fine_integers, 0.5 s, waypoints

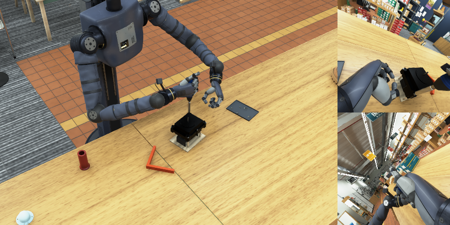R 506 52 287, -27 96 8, 96 25 14, 0, tips 66 95 79, 21 41 77, 5 38 75, -11 36 74, -29 44 76. L 579 76 121, -15 -85 -51, -98 9 15, 4, tips 17 -33 107, 18 -61 108, 6 -43 74, -10 -40 66, -21 -39 59. Base. Camera 1391 -1172 1415, -48 56 -67, 76 64 -1
50641,5240,28695,-8786,-13360,-11464,0,6631,9462,7930,2142,4098,7740,515,3821,7543,-1095,3623,7374,-2854,4446,7572,57853,7550,12064,15472,-15462,7133,360,1748,-3334,10660,1828,-6061,10818,604,-4328,7436,-969,-4045,6558,-2108,-3884,5942,0,0,0

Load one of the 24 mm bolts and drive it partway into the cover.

50783,4993,31241,-8765,-13191,-11495,0,6387,9568,7971,2175,4208,7236,507,3990,6904,-1109,3710,6858,-2864,4423,7331,57869,7514,12082,15474,-15464,7130,346,1752,-3393,10596,1825,-6037,10814,600,-4341,7461,-970,-4048,6573,-2086,-3886,5944,1,-2,-2
